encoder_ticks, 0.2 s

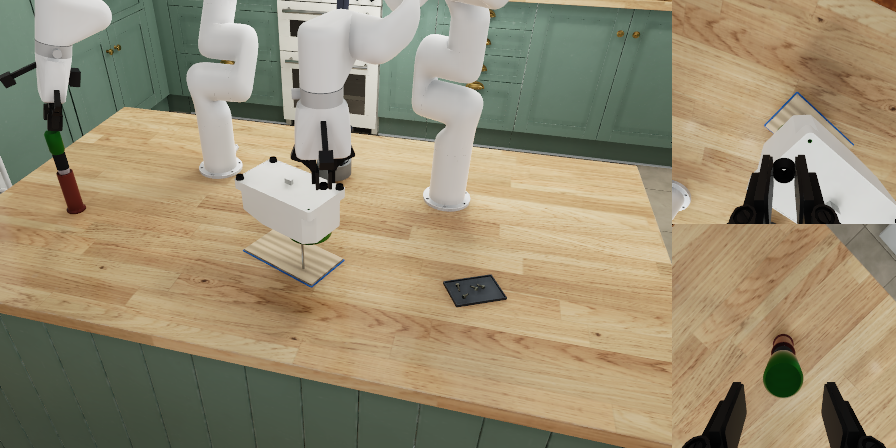R joints 1 -36 -38 141 -30 55 25, 348 -599 260, 19 -20 -96, -70 -71 0, 58. L joints 23 0 5 109 0 72 47, 482 109 281, 0 0 -100, 34 -94 0, 16. Camera 1362 370 815, -79 -21 -58, -26 97 0
2056,1643,1621,3658,1711,2674,2332,58,2308,2045,2102,3283,2048,2865,2588,16

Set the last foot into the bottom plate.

2056,1643,1620,3659,1711,2672,2331,58,2321,2075,2116,3276,2045,2842,2782,14
